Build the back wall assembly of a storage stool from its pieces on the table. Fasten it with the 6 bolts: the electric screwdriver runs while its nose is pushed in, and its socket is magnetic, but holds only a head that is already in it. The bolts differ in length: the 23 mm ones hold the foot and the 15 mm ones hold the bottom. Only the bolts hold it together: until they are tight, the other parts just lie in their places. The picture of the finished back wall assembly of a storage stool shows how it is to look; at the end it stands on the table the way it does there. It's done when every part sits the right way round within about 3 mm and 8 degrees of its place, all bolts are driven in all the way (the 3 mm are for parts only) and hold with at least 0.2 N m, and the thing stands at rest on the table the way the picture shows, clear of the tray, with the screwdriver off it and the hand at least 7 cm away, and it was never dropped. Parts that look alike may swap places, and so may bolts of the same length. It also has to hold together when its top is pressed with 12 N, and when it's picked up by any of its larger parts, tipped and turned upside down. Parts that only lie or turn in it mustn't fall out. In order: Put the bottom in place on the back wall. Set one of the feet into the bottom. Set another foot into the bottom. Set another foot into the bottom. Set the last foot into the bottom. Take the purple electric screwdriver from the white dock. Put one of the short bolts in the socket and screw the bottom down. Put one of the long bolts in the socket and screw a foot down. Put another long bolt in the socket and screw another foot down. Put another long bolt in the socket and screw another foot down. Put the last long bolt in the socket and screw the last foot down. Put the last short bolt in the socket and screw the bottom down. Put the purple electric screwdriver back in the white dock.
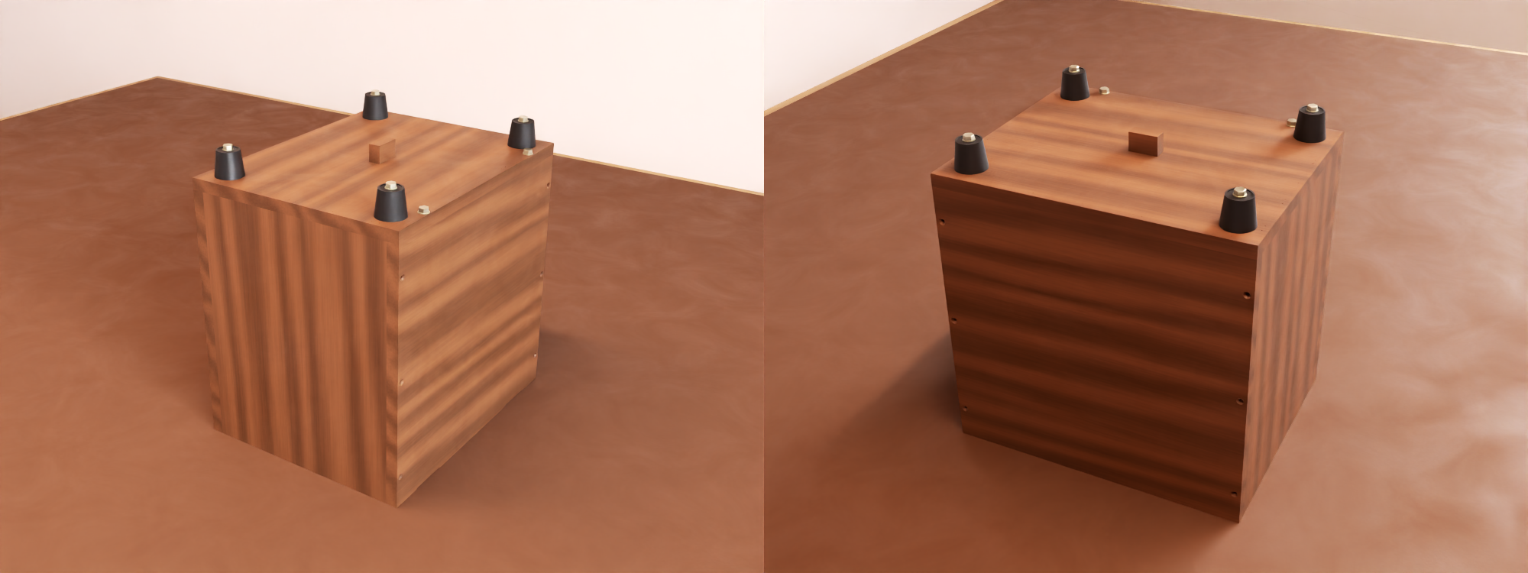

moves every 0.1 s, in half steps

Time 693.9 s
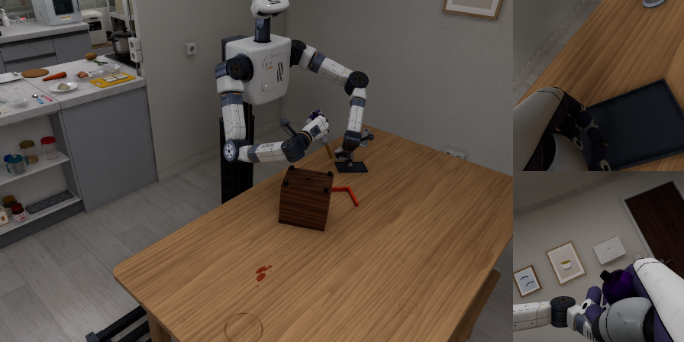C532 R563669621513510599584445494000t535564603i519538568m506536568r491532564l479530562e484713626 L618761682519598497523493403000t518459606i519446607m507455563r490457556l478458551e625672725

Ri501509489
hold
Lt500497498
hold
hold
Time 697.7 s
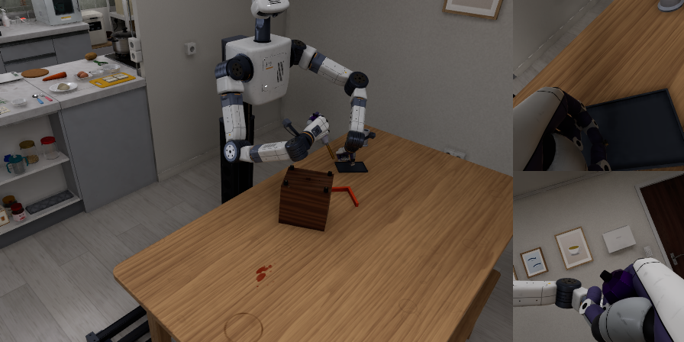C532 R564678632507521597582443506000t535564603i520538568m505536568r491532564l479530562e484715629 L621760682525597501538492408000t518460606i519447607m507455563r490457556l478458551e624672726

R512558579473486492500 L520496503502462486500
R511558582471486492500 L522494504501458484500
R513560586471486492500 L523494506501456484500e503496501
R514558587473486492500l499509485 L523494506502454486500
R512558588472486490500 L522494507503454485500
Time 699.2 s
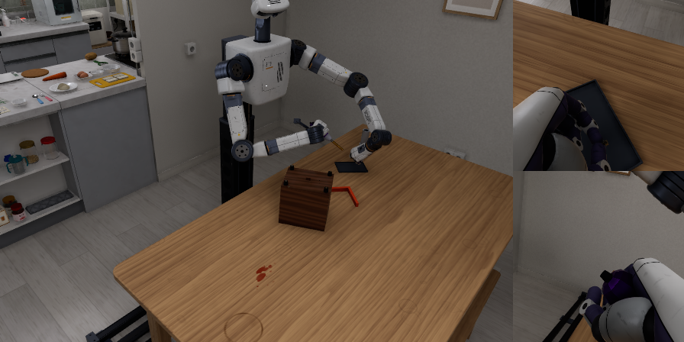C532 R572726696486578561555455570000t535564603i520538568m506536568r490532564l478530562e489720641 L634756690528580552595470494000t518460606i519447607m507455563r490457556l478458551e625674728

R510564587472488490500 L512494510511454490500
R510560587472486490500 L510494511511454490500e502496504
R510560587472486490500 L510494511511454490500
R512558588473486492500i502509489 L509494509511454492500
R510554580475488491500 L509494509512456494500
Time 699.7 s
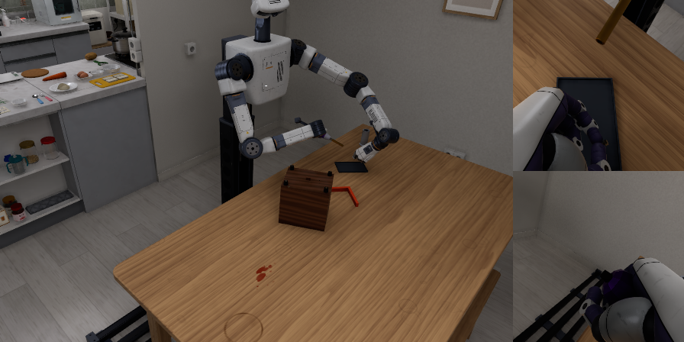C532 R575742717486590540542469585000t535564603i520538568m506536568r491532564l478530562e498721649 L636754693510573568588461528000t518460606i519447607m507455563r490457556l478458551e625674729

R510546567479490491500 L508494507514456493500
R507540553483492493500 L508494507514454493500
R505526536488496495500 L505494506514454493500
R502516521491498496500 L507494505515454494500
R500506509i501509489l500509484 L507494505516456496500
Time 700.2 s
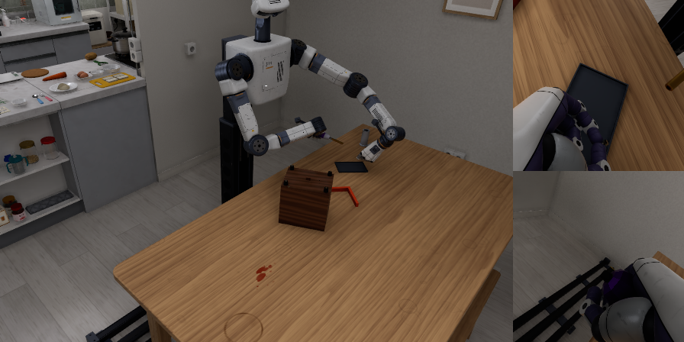C532 R576751727488595529536477590000t535564603i520538568m506536568r491532564l478530562e503721656 L637752695485563576569451554000t518460606i519447607m507455563r490457556l478458551e625675731

R501500502 L507496505514458497500
L507496505513462495500
L507496505512466496500
L505496504511472499500e505496506
R500498500501500497500 L504498503507478501500
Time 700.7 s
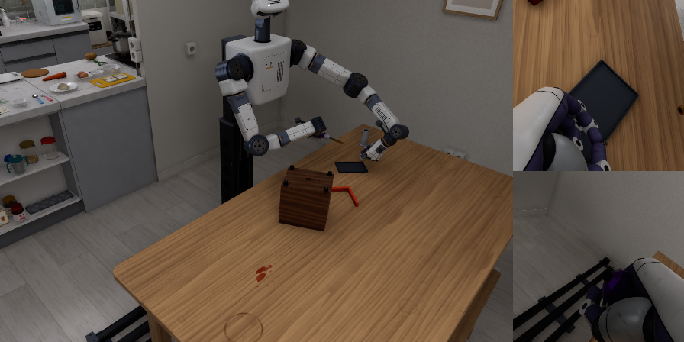C532 R577751727488595529537477590000t535564603i520538568m506536568r491532564l479530562e504721656 L638751696464556575550444566000t518460606i519447607m507455563r490457556l478458551e625676732

L503498501504486500500
L503498501504492498500
hold
hold
hold
Lt500498500
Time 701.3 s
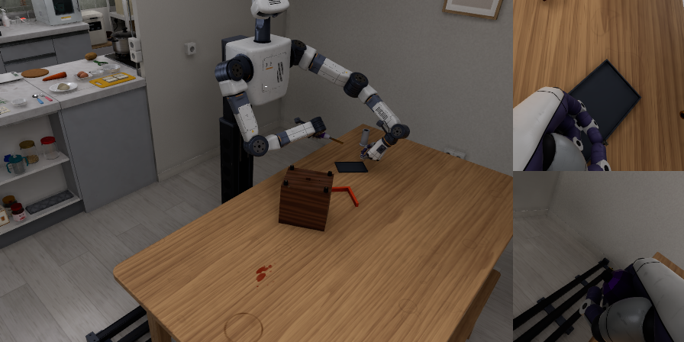C532 R577750727489595530536476590000t535564603i520538568m506536568r491532564l479530562e503721656 L638751696461555574546442567000t518460606i519447607m507455563r490457556l478458551e626676733

hold
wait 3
Rl501509484
Rl500509484
Lt500498499
Ri500509489
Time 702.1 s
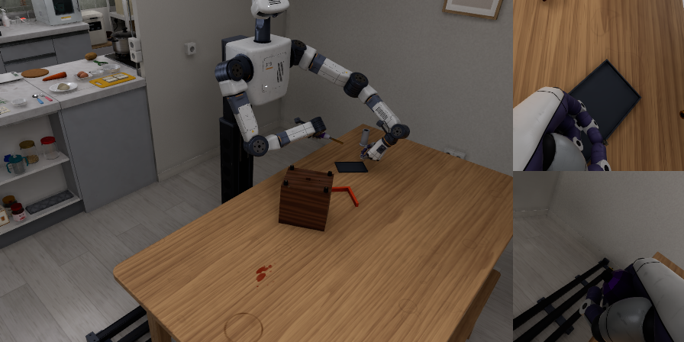C532 R577751727489595529536476590000t535564603i520538568m506536568r491532564l479530562e503721656 L638751696461555574546442567000t518460606i519447607m507455563r490457556l478458551e626676733

hold
hold
hold
hold
Ri501509489
Rm499509489
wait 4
Ri502509489
hold
hold
Rm500510490
hold
hold
hold
R506498499502500499500e506494495 L500500500498498501500
R513498495505500497500e510490488 L500500500496498502500
R528500492511502494500e516488483 L500500500493498504500
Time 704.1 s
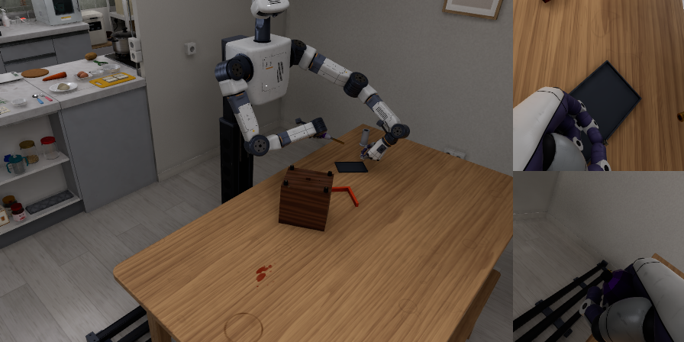C532 R578750727489594532536474589000t535564603i520538568m505536568r491532564l479530562e504721655 L638751696460556573546444568000t518460606i519447607m507455563r490457556l478458551e626676733

R536504488517502493500 L500500500491498505500
R549504486520504492500i501509489e522486486 L500500500491498505500
R557504484524504490500e529480482 L501500502493498504500
R557506484521504489500e536478483 L501500502493498504500
R552508484518502491500e535480493
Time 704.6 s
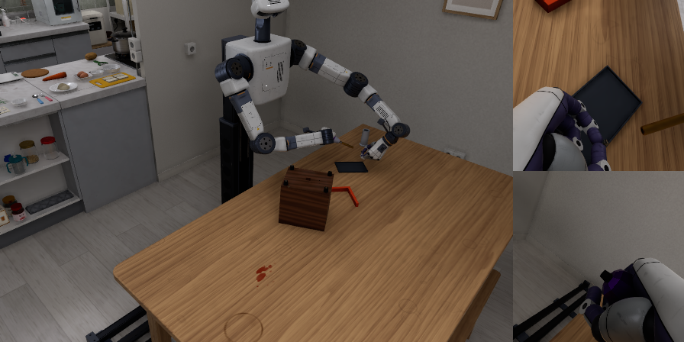C532 R591752724496587549536456582000t535564603i520538568m505536568r491532564l479530562e511717651 L638751696457559568547450573000t518460606i519447607m507455563r490457556l478458551e626676735

R540506486511502494500e529482496 L500500500
R529502487507502496500
R518502491e517488493
R511500494
R505500497
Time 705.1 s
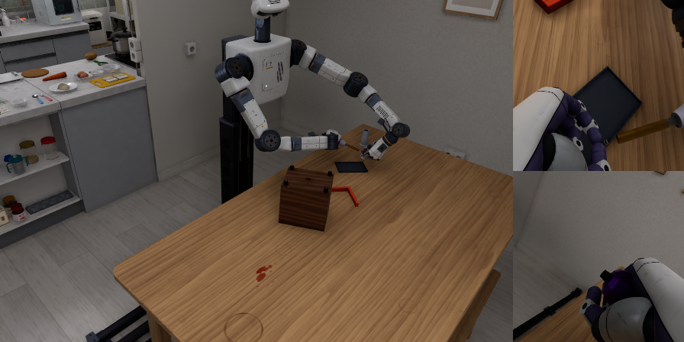C532 R597753722498585553536451579000t535564603i520538568m505536568r491532564l479530562e516713651 L638751696457559568547450573000t518460606i519447607m507455563r490457556l478458551e626676735

R500500500497500499500
R500498500
Ri500509488
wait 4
Ri501509489
hold
Rm500510490
hold
hold
hold
Rl499508484
Ri502509489
hold
hold
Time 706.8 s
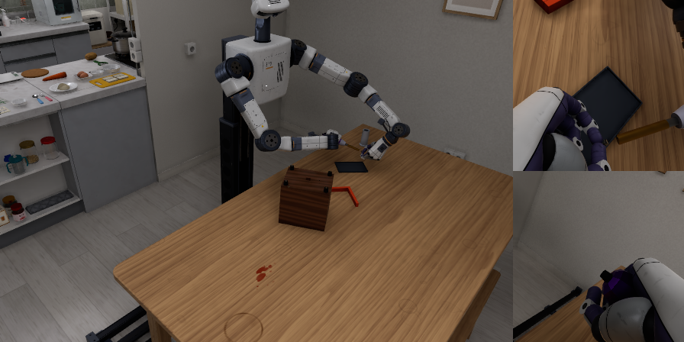C532 R597753722498585552536452580000t535564603i520537568m506536568r491532564l478530562e516713651 L638751696457559568547450573000t518460606i519447607m507455563r490457556l478458551e626676735

Rl500509484 L496498502498500501500
L493496504
Ri501509489 L489494506
Rm500509489 L490496507
L494496505
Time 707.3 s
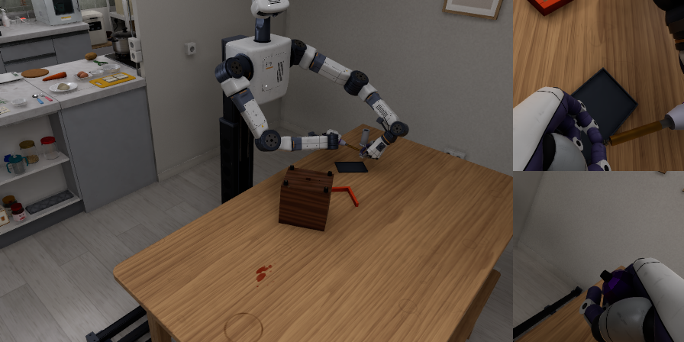C532 R597753722498585552536452580000t535564603i520537568m506536568r491532564l478530562e516713651 L636750697456559568547451573000t518460606i519447607m507455563r490457556l478458551e627675739

L495496503
Rl500509484 L496498500
L495502498
L496502500
L497500504
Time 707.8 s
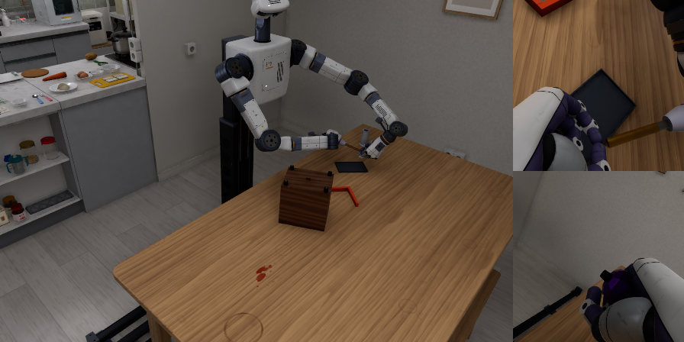C532 R597753722498585552536452580000t535564603i520537568m506536568r491532564l479530562e516713650 L635750697456559568547451573000t518460606i519447607m507455563r490457556l478458551e628675740

L499500503
L498502501
Rm500510490 L498502501497504495500
L499498503492508489500
L498496501488512481500
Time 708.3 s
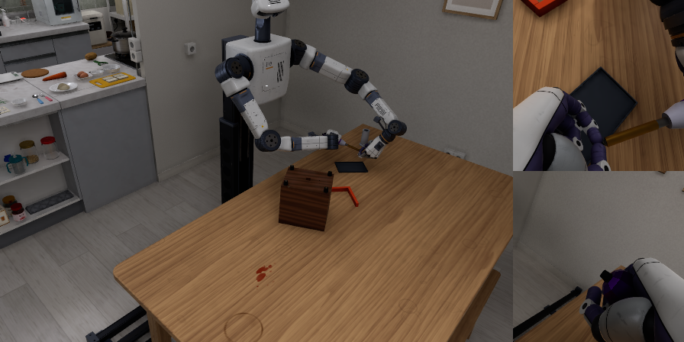C532 R597753722498585552536452580000t535564603i520537568m506536568r491532564l479530562e516713650 L635750697460562567547451573000t518460606i519447607m507455563r490457556l478458551e629674743

L498496501485516476500
Ri500509489 L497494499483518473500
L496492497481518472500i501504497
Rr499512489 L495492498483516475500
L496496500487514480500
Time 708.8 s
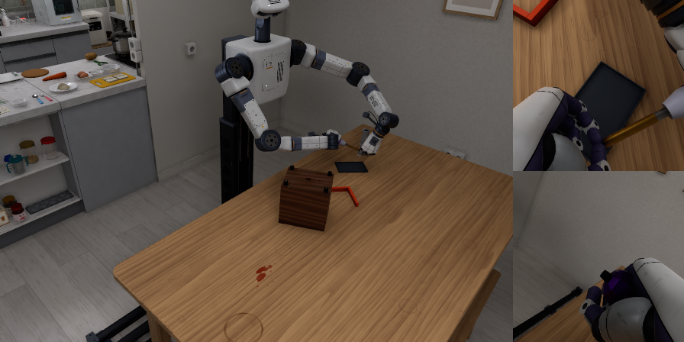C532 R597753722498585552536452580000t535564603i520537568m506536568r491532564l478530562e517713651 L636749697485577561547451573000t518460606i520448606m507455563r490457556l478458551e632669754

Ri501509489l501509484 L497500499494506492500t500496498i500502500
L499500498500500500500
Rr499512488 L504502498503496505500
Rl500509484 L506504499
L510504497502498504500
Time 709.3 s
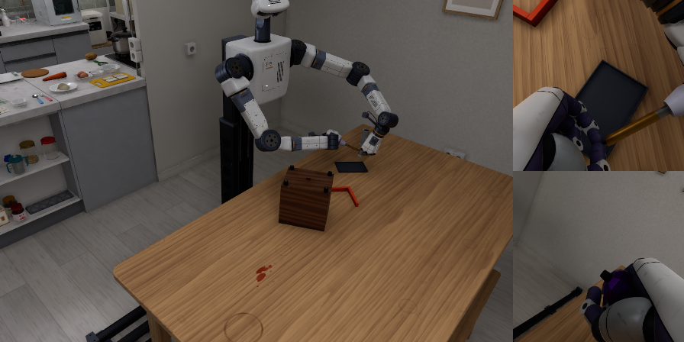C532 R597753722498585553536452580000t535564603i520538568m506536568r491532564l479530562e516713651 L636750697488579560547451573000t517459606i519448606m507455563r490457556l478458551e632669754

L509502495
Rm499510490
hold
hold
Rr498512488
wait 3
Ri502509489
hold
hold
Ri501509489l499509484
Rm500509489
hold
Rl500509484
hold
hold
Rr499512487
hold
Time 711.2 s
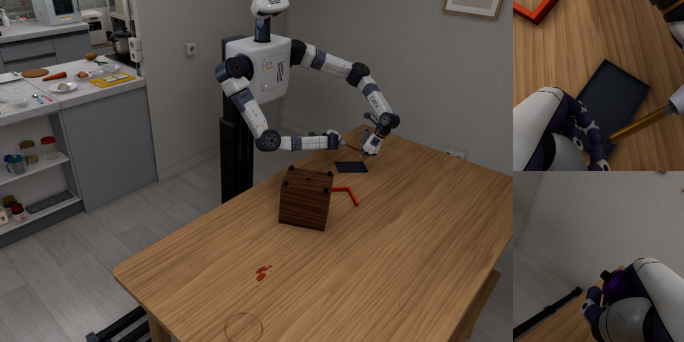C532 R597753722498585553536452580000t535564603i520537568m505536568r491532564l478530562e516713651 L637750696487578561547451573000t517459606i519448606m507455563r490457556l478458551e632669753

hold
hold
Rm500510490
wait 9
Rr498512488
hold
hold
hold
hold
hold
Rr499512488l501509484
Ri500509489
hold
hold
hold
Rl500509484
Lt501500499i500498500m500500502r500501502l500501501
Ri501509489 Lt500506500i499493501m500501504r500501504l501502505
Lt500509502i498490501m500500508r500502509l501502506
Lt500508501m500500506l500501504
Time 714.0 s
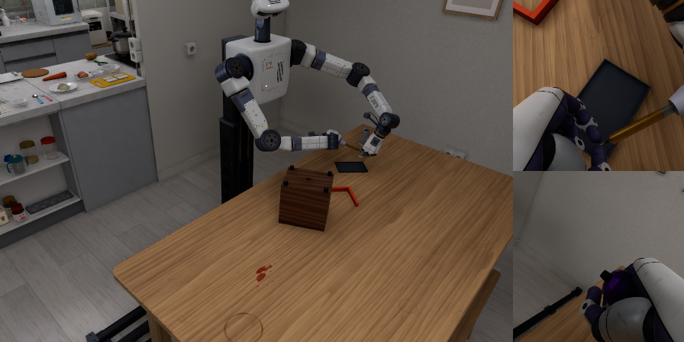C532 R597753722498585553536452580000t535564603i520537568m506536568r491532564l479530562e516713651 L637750696487578561547451573000t518464606i518442607m507456567r490459561l479460555e632669753

Lm500499504
Lm500500502r500500502l500500502
L500500500m500500502
hold
Lm499500502l500500501
Ri502509489l500509485
L501498497m500501501e503492496
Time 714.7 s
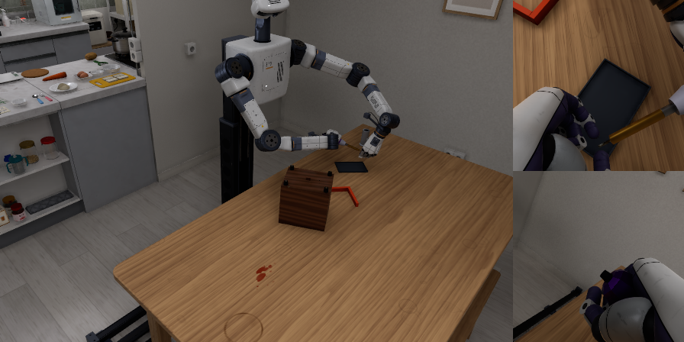C532 R597753722498585552536452580000t535564603i520537568m506536568r491532564l479530562e516713650 L637750696487578561547451573007t518468606i518438608m506456573r490459566l479460559e632669753

Re501498493 L503494494m500501501
R496496502 L507488487
R492494502e498494483 L506486481500498500500t500499500
R486490503500502500500e494494476 L502480470498494501500t500496499i501503499m500500498r500500499l500500499
R482482500499504503500l499509485e490492467 L498478465496490502500t500495498i501504498m500500497r500500497l500500497
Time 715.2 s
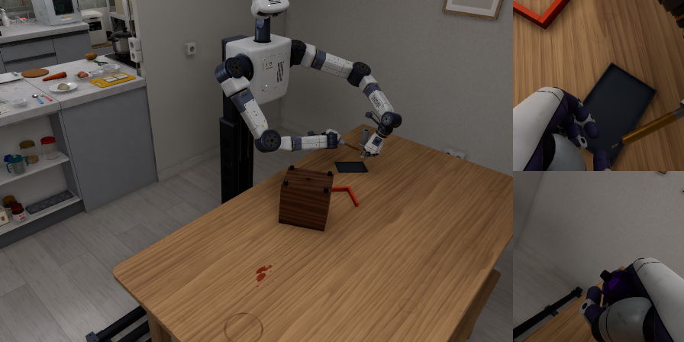C532 R596752722498585552536452580000t535564603i520537568m506536568r491532564l479530562e516712648 L638747692486578560546451574005t518467606i518438607m506457574r490459566l479460559e632668750

R478468496500508504500e484490456 L496486475m500500497l501500497
R476454485502512508500 L497496490t500502501i500499501m500500502r500500501l500500501
R482436473503516514500i501510490 Li499498502m500500502l500500502
R487420462505520518500e479478439 Lm500500502
R491406453506524520500r498512488 Ll500500501
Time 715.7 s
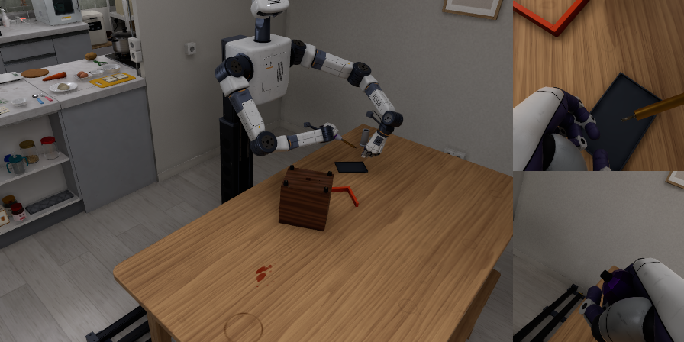C532 R591739718496584555550454574000t535564603i520538568m506536568r491532564l478530562e511709635 L638746689483579559544453576004t518467606i518439608m506457573r490459565l478460558e632667748

R491400448507526521500
R493398447507528521500i501509489 Lm500499501
R495400446508526520500
R496400445511526521500l500509484
R496400445511524521500
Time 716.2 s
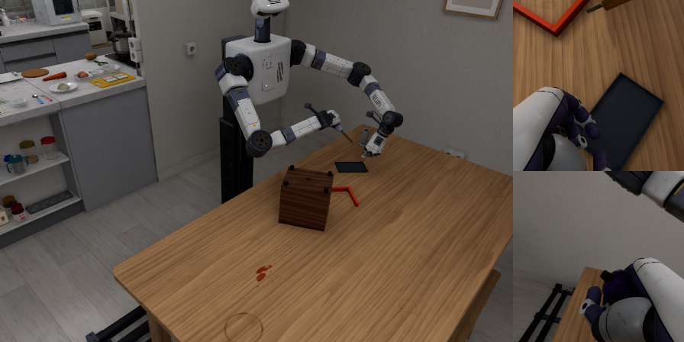C532 R589715705495579562573461556000t535564603i520538568m506536568r491532564l478530562e506701620 L638746689483579559544453576005t518467607i518439608m506456574r490459566l478461559e632667748

R495400448512524519500
R495398446512524519500 L495494491500496500500
R490400447514526518500r499512488 L483482468496486502500
R489404445516524517500 L469470442493474504500
R491406444517524516500 L457464423489464506500
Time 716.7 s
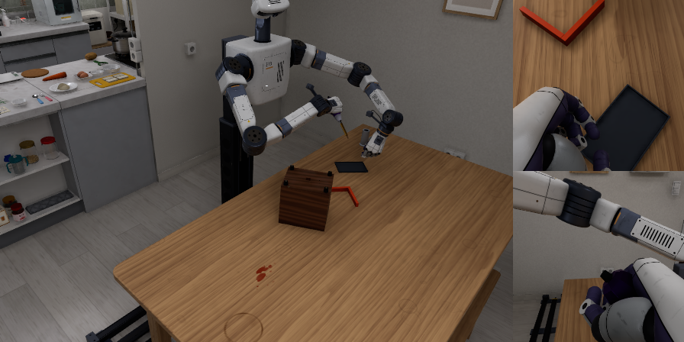C532 R588690692497570572588468534000t535564603i520538568m506536568r491532564l478530562e500692610 L635743683477580555538455581005t518467607i518439608m506456574r490459566l478461559e632667747

R492412441516524514500 L451464415488460506500
R493420438516522514500 L446466413488458506500e501494493
R490434433517522511500 L445468416487458505500
R490450420519522510500m499509489 L443468417486456503500
R487468410520522508500 L442468415486456503500
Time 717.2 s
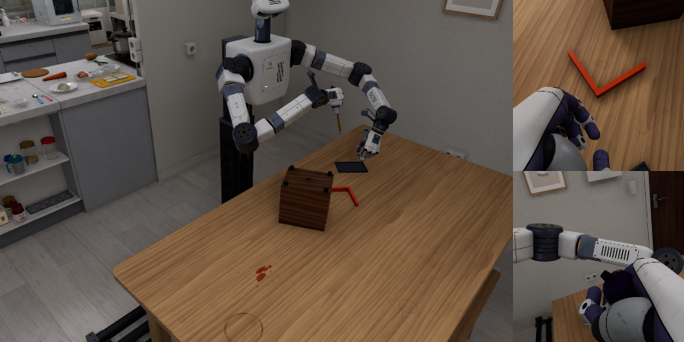C532 R586672678505559581596475513000t535564603i520538568m506536568r491532564l478530562e492685602 L623735664459583538512464593005t518467607i518439608m506456574r490459566l478461559e632666745

R487484396520522508500 L442464415486456503500
R486494392520522508500 L444462414485456501500e501484481
R489496388521522505500l501509484 L444462414486456498500
R492496389520522503500 L441464413486456498500
R490496386522524502500 L442464415486456498500
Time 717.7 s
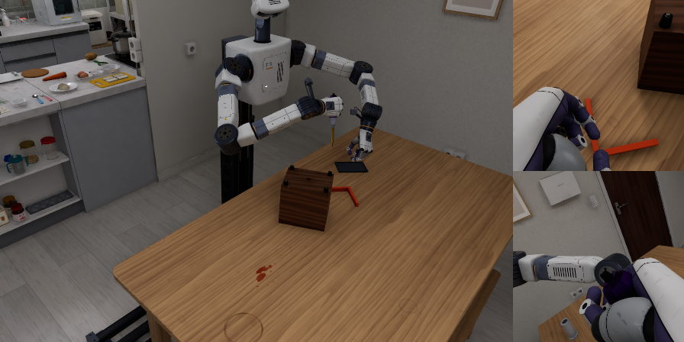C532 R584668649520542589597481488000t535564603i520538568m505536568r491532564l479530562e475686601 L607726639450586507473477593005t518467607i518439608m506456574r490459566l478461559e632663739

R486498388522522502500m500510490 L443466417486456498500
R485500388521522501500 L440466416487456496500
R484500391520522499500i500509489l500509484 L439468417487456496500
R486500390521522496500e465504507 L440466416487456493500
R486500390521522496500 L444466414487456493500
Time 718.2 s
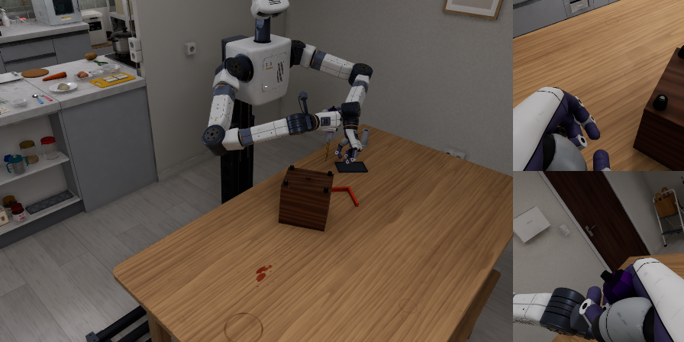C532 R581668621537524590593485466000t535564603i519538568m505536568r491532564l479530562e464688602 L592718617456587479440489579005t518467607i518439608m506456574r490459566l478461559e627662724

R486498390520522494500t500501499 L441466413489456492500e450510409
R483496389520522494500 L442470420489458492500
R481498390520522492500 L450474429491464491500
R481500395518522491500i501509488 L461478446492472493500
R484508405516520492500 L474486464495480496500e462496452
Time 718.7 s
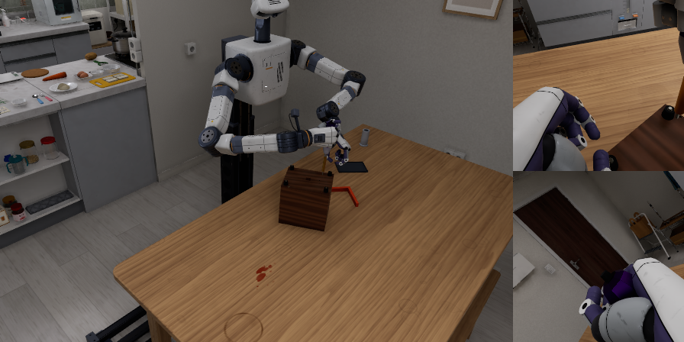C532 R578667596553507585585487448000t535564602i519538568m505536568r491532564l479530562e462691605 L581711598470587461419498558005t518467607i518439608m506456574r490459566l478461559e614664704

R490512420513516491500 L484492479496488497500
R494522442510512493500
R497528463505508497500 L497498499
R498530483502506499500i502509489
R499526494
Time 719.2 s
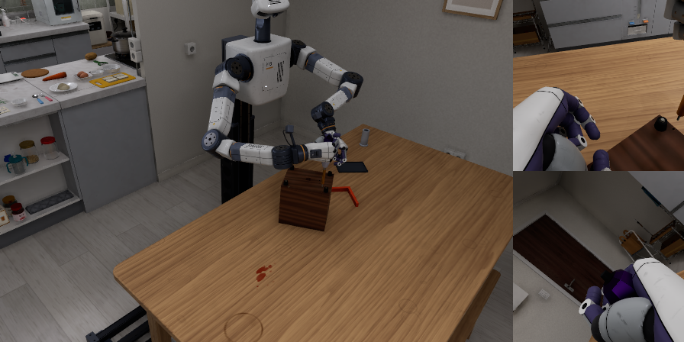C532 R576672579562496578577488438000t535564603i520537568m505536568r491532564l479530562e464695607 L578709594475587457415501552005t518467607i518439608m506456574r490459566l478461559e611664700

R500520500
R502512499501500502500 L500500500
R502506499i501509489l499509485
hold
hold
